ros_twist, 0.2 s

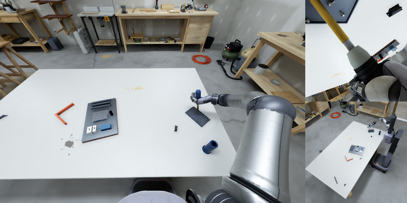R 617 -280 898, 91 38 -16, -41 80 -43, 0, tips 14 55 98, 17 60 105, 4 32 102, -10 43 100. Base. Head 0 50. Camera 129 -3 1405, 65 0 -76, 0 -100 0

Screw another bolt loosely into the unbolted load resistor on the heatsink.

twist: {linear: {x: -0.058, y: 0.045, z: -0.030}, angular: {x: -0.49, y: 0.01, z: 0.53}}
gripper: {position: 0.000}
thumb: {thumb_x: 0.000, thumb_y: 0.000, thumb_z: 0.000}
index: {index_x: 0.000, index_y: 0.000, index_z: 0.000}
middle: {middle_x: 0.000, middle_y: 0.000, middle_z: 0.000}
ring: {ring_x: -0.003, ring_y: 0.009, ring_z: 0.002}
cmd_vel: {linear: {x: 0.000, y: 0.000}, angular: {z: 0.00}}
head: {pan: 0.00, tilt: 0.00}
